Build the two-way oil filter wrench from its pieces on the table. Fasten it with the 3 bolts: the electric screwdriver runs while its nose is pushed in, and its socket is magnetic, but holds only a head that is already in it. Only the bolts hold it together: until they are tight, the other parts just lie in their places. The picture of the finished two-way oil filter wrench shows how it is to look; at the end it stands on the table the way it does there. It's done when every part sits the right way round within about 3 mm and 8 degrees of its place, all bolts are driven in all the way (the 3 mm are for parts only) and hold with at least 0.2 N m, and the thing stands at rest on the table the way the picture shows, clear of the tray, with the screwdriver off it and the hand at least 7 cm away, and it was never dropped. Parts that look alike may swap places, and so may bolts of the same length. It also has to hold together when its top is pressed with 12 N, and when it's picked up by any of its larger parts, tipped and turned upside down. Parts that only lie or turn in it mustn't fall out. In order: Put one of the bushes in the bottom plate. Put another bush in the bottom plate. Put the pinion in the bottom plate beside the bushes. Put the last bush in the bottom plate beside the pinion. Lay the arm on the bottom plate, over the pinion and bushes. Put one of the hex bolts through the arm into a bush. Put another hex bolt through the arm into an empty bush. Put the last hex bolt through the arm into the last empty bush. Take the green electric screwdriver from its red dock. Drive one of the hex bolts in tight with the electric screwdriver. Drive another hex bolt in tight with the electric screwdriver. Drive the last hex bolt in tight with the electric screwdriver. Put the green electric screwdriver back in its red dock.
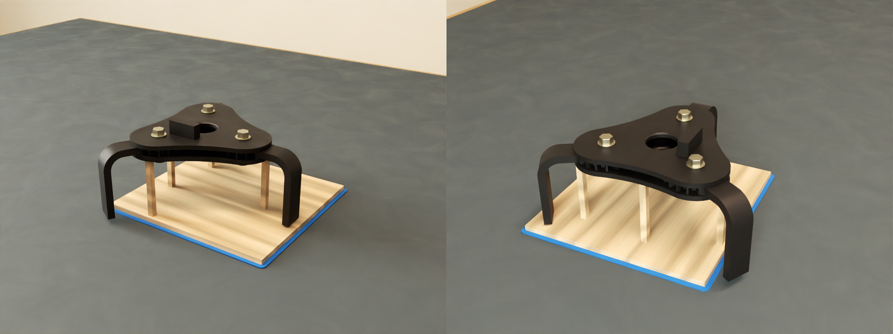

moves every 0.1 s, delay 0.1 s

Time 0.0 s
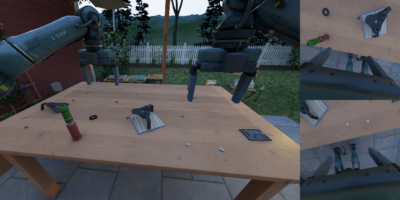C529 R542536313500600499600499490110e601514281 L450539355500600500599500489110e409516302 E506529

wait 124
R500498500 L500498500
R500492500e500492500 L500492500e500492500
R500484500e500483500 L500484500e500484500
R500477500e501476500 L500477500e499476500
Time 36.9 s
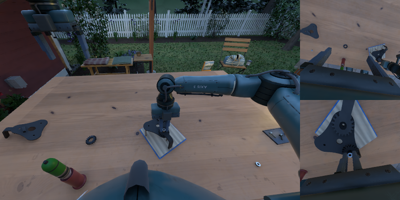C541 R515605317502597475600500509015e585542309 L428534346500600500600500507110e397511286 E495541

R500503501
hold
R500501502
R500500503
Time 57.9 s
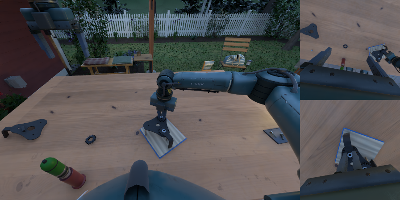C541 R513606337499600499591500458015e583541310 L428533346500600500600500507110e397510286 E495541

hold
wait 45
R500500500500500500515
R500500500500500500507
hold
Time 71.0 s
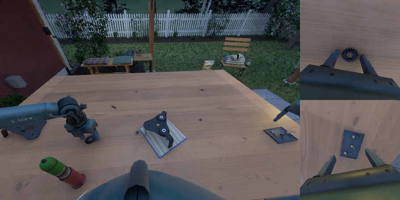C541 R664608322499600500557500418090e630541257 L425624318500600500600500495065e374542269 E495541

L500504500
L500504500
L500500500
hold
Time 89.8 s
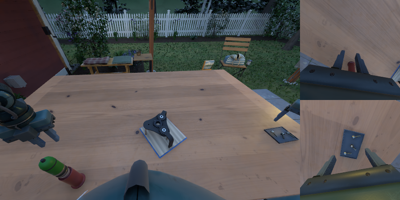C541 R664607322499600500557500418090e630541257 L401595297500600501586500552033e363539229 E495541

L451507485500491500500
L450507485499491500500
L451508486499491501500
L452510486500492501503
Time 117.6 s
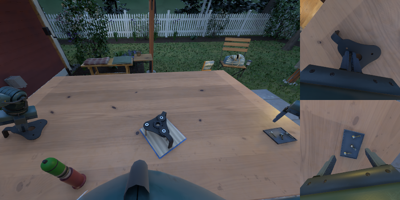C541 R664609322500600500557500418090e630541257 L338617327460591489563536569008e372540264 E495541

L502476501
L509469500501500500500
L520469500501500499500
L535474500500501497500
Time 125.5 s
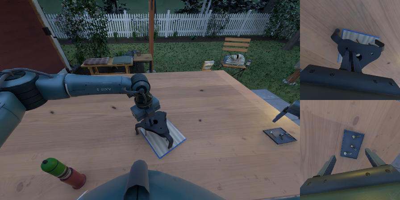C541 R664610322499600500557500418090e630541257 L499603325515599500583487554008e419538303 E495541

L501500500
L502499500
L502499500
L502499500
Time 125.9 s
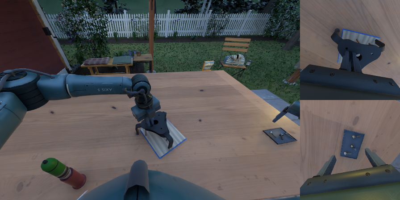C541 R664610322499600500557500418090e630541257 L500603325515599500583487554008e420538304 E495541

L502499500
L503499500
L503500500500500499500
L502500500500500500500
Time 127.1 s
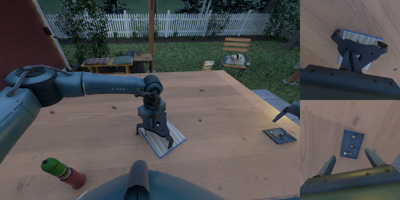C541 R664610322500600500557500418090e630541257 L502605325501600500584499555008e430537306 E495541

L503498499
L503498500
L502499500
L501500500
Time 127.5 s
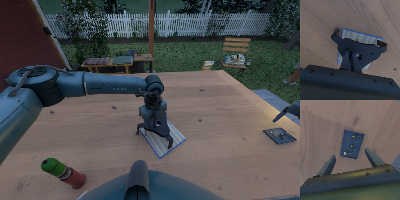C541 R664610322499600500557500418090e630541257 L503605325501600499584500555008e430537306 E495541

L500501500
hold
hold
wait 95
L500501500500500500514
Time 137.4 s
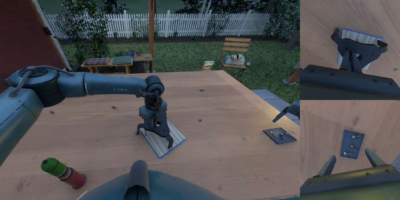C541 R664610322499600500557500418090e630541257 L503606325501600500584500554008e431537306 E495541

L500501500500500500509
hold
hold
L500498499
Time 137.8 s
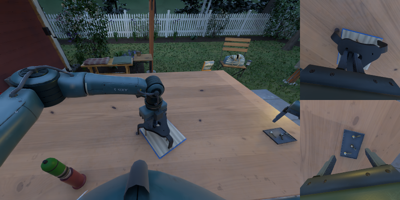C541 R664610322499600500557500418090e630541257 L503606325501600500584500554017e431537306 E495541

L500492499
L500487500
L500486500
L500489500
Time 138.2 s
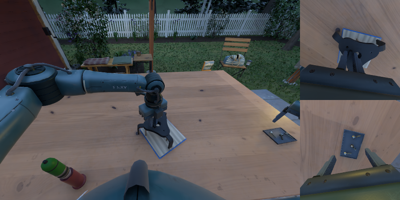C541 R664610322499600500557500418090e630541257 L503602325501600500584500555017e431536306 E495541

L500494500
hold
hold
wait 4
R499500500 L499500500 B500499500
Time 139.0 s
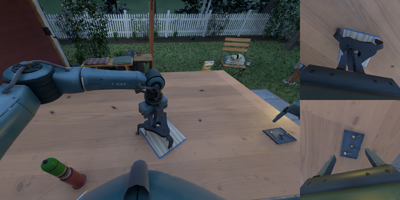C541 R664610322499600500557500418090e630541257 L503600325501600500584500554017e430534306 E495541

R497500500 L497500500 B500497500
R495500499 L495500500 B500495500
R494500499 L494500500 B500494500
R493500500 L493500499 B500493500
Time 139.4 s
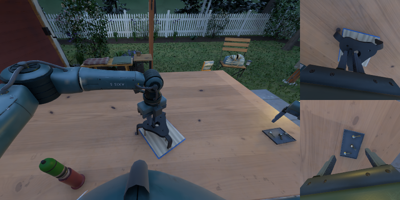C541 R663610322500600500557500418090e630541256 L501600325501600500584500554017e429534306 E495541

R491500500 L491500499 B500491500
R489500499 L490500499 B500490500
R489500498 L488500499e489496497 B500488500
R487500499 L487500499 B500487500
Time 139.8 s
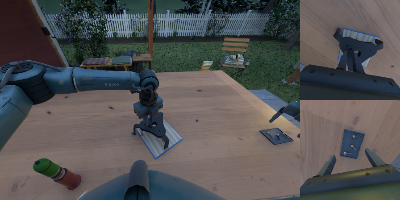C541 R659609322500600500557500418090e630541254 L497600324501600500584499554017e425534305 E495541

R486500499 L487500499 B500486500
R486500499 L486500499 B500486500
R485500499 L484500499 B500485500
R484500499 L484500499 B500484500
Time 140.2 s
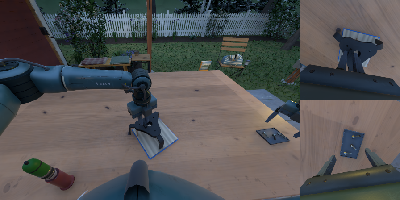C541 R652609321500600500557500418090e632541250 L490599324501600500584499554017e419532303 E495541

R484501498 L484500498 B500484500
R484501498 L484500498 B500483500
R483500499 L483500499 B500483500
R483500499 L483500499 B500483500
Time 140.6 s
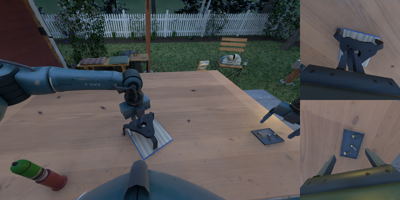C541 R646609321500600500557500418090e631540248 L484599323501600500584499554017e413532301 E495541

R483500498 L483500499 B500484500
R484499498 L484500498 B500484499
R485500499 L485500499 B500485499
R486500499 L486500499 B500485500
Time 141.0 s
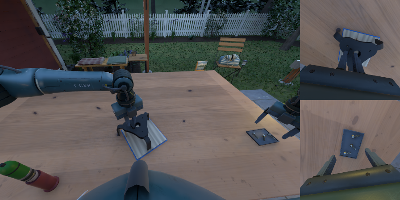C541 R639609320500600500557500418090e631540247 L477599323501600500584499554017e406532298 E495541

R486500499 L486500499 B500486500
R486500499 L486500499 B500486500
R488500499 L488500499 B500488500
R489500499 L489500499 B500489500
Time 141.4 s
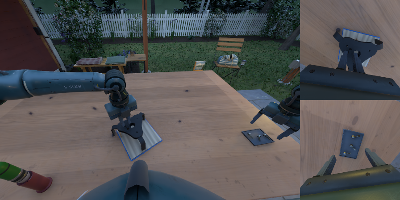C541 R633609320500600500557500418090e632540246 L471599322501600500584499554017e401532296 E495541

R490500499 L490500499 B500490500
R492500499 L492500499 B500492500
R494500499 L494500499 B500493500
R495500499 L494500499 B500495500
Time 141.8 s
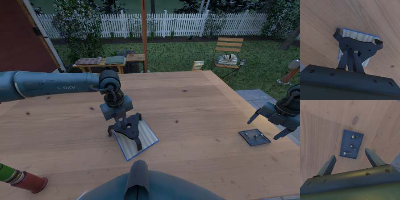C541 R629609319500600500557500418090e632540245 L467599322501600500584499554017e398532293 E495541

R496500500 L496500500 B500496500
hold
hold
hold
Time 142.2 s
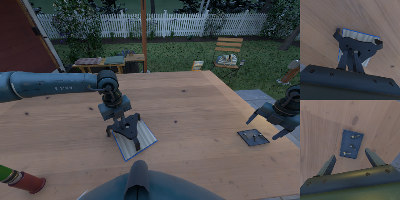C541 R628609319500600500557500418090e632540245 L466599322501600500584500554017e397532293 E495541

hold
R500500500
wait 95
R500500500500500500496 L500500500500500500505
R500500500499504500500 L496495497
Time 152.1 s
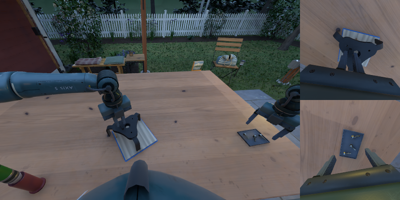C541 R628609319500600500557500418090e632540246 L466599322501600500584500554017e397532293 E495541

R500501500499510500492 L488488492
R500501500498516500500 L480479487500500500503
R501501500497523500493 L473473482500500500508
R501501500496527500500 L468470479
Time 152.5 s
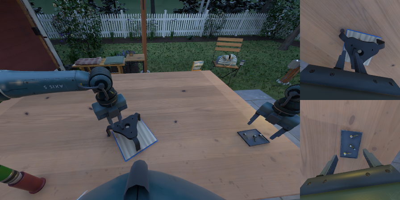C541 R628609319499600498546498411078e632540246 L461594319501600500584499554025e393530289 E495541

R501501499496528500492 L465471477500500500505
R501501499496528500500 L463473475
R501501499496529500492 L462475474499500501505
R501501500496528499500 L462477474
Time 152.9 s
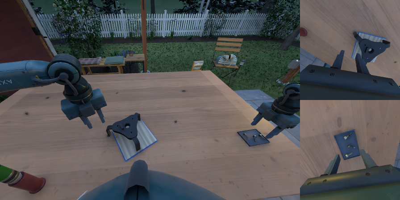C541 R628610319497600492501492400059e632541250 L445580308501600501584499554040e376526270 E495541

R501501500496528499493 L461478474500500501505e477500455
R501501500496528499500 L461480473
R501501500496528498492 L461481472499500500504
R500501500495528498500 L460482473499500500500
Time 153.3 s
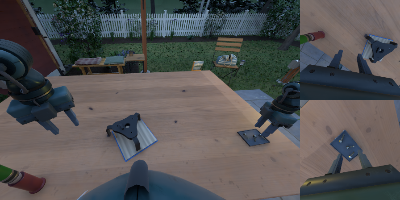C541 R629610319495599488465486407048e631541252 L430572298500600501584499555045e369527255 E495541

R501501500495528498494 L459484473
R501501500495528497500 L459487472
R501501499494528496495 L458490472
R501501500495526496500 L460495473
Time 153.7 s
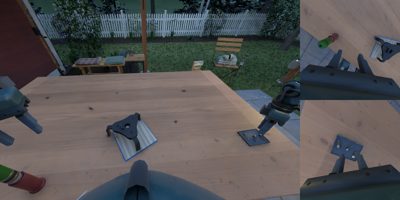C541 R629610320492598483429482431033e631542255 L413565286501600501584499554049e364534234 E495541

R501501500495523497500 L464500476500500501506
R500501500495522497496 L469503479
R501501500495524496500 L477508485
R501501500495526495497 L486512491499500501497
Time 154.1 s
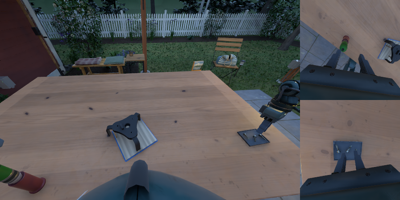C541 R630611320490597478409482463024e630542257 L397565275500600501584499554055e364542216 E495541

R501502500494527495500 L494510496
R501502499493527495500e498498508 L498504499
R501502499493526494500
R501502500494526494497
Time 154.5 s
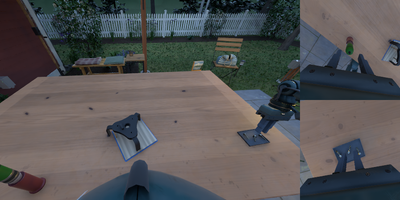C541 R631612319488596473401488502021e629543260 L393569273500600500584500554052e365545211 E495541

R501504500494524495500
R501506500495522496500
R500513500496515497500
R500517500498507498500
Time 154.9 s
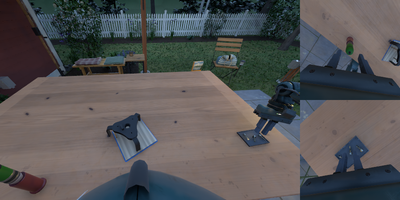C541 R631614319484594470409498541018e628545264 L393569273499600500584500554052e366545211 E495541

R500512500
hold
R500501500500500500500
hold
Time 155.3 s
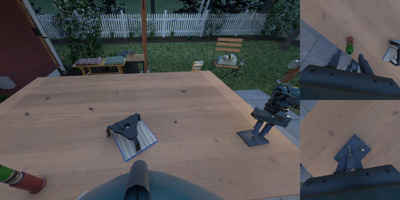C541 R631619319485594469410500544018e628546264 L393569273499600500584500554052e366545211 E495541

hold
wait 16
R500501500
R499503500
R499505500
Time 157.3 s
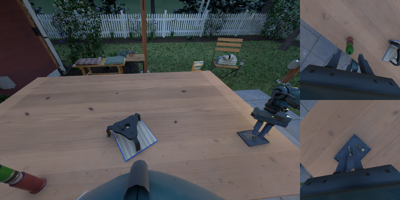C541 R631619319485594469410500544018e628546265 L393569273499600500584500554052e366545211 E495541

R499506500
R500506500500501500500
R500505500
R500505500
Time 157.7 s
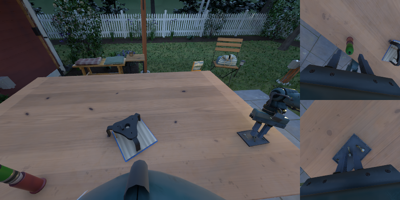C541 R631621319484594469411500545018e627546265 L393569273499600500584500554052e366545211 E495541

R500505500
R500505500
R500503500
R500503500
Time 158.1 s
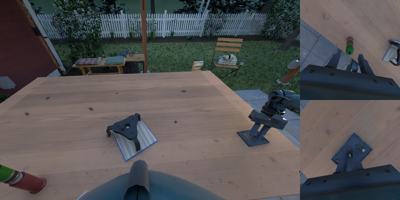C541 R631624319484594469411500545018e627547266 L393569273499600500584500554052e366545211 E495541

R500503500
R500503500
R500500500
hold
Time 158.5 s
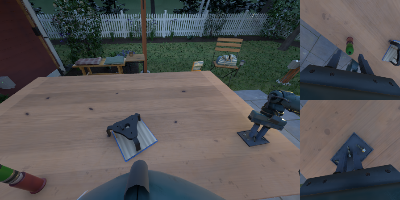C541 R631624319484594469411500545018e627547266 L393569273499600500584500554052e366545211 E495541

hold
hold
hold
hold
R500500500500500500482
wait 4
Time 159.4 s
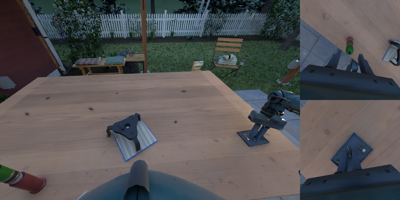C541 R631624319484594469411500545013e627547266 L393569273499600500584500554052e366545211 E495541

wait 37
R499497500
R497487500501499501500
R491477501502496503500
R475474502504490506500
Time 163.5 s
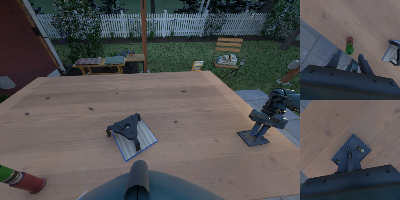C541 R630621319484594470410499544013e628546265 L393569273499600500584500554052e365545211 E495541

R460476504506485510500
R453476505507483512500
R452476506507483513500
R451478505508483512500
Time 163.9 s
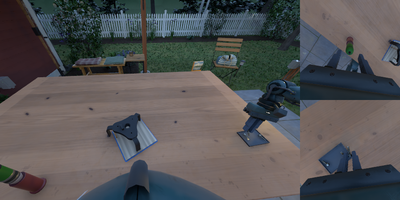C541 R613610321477594474404482523013e629544261 L393569273499600500584500554052e366545211 E495541

R449481505509482512500
R448483506510482512500
R448484506510483511500
R448486505511483511500
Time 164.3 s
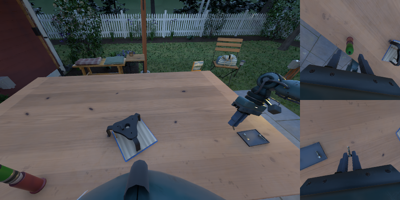C541 R591602324467592480407465493013e629543262 L393569273499600500584500554052e365545211 E495541

R449487505512483510500
R448488505512483510500e496499512
R448488506512484510500
R448489506512484510500
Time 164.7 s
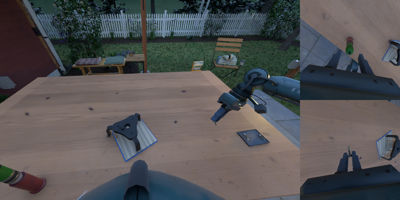C541 R566595326457589487420455460013e627543267 L393569273499600500584500554052e366545211 E495541

R448490505513484510500
R448490505513484510500
R447491505513484509500
R447492505513484509500
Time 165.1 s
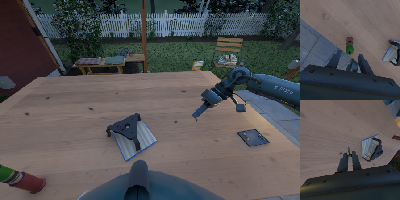C541 R546591328448585491436455437013e624545274 L393569273499600500584500554052e365545211 E495541

R447493505514484509500
R448493506514484509500e482505525
R448494506514485509500
R447497505515485509500
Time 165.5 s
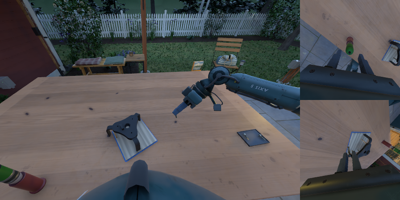C541 R523588330439579494460463416013e617548285 L393569273499600500584500554052e365544211 E495541

R447500504516485508500
R447502505517486508500
R448504506517487508500
R450506506516488507500
